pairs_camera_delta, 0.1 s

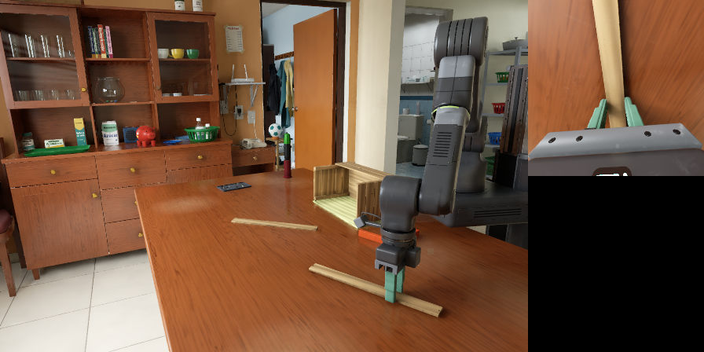R 287 255 762, 4 97 23, 66 -20 72, 31. Base. Camera 1210, -3 -97 -23

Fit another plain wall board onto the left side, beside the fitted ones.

position x=-4 y=-16 z=+3 rotation rx=+0.1 ry=+0.5 rz=+0.1 grip=-11 | base forward=+0 left=+0 turn_left=+0.0
